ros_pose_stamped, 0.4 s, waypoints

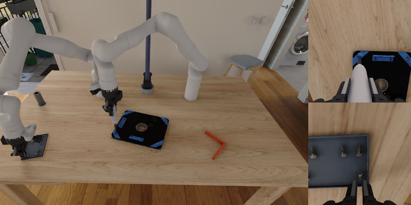R 595 -589 39, 4 -19 -98, 98 22 0, 8. L 448 -158 204, 0 -1 -100, -97 23 0, 30. Camera 1072 28 783, -77 2 -64, 0 100 4
right_pose: {position: {x: 0.5951, y: -0.5893, z: 0.0393}, orientation: {x: 0.623, y: 0.776, z: -0.060, w: 0.075}}
right_gripper: {position: 0.0080}
left_pose: {position: {x: 0.4476, y: -0.1585, z: 0.2036}, orientation: {x: 0.620, y: -0.785, z: 0.002, w: 0.002}}
left_gripper: {position: 0.0296}

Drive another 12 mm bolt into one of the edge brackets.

right_pose: {position: {x: 0.5938, y: -0.5875, z: 0.0317}, orientation: {x: 0.622, y: 0.777, z: -0.059, w: 0.077}}
right_gripper: {position: 0.0090}
left_pose: {position: {x: 0.4476, y: -0.1585, z: 0.2044}, orientation: {x: 0.620, y: -0.785, z: 0.002, w: 0.002}}
left_gripper: {position: 0.0002}
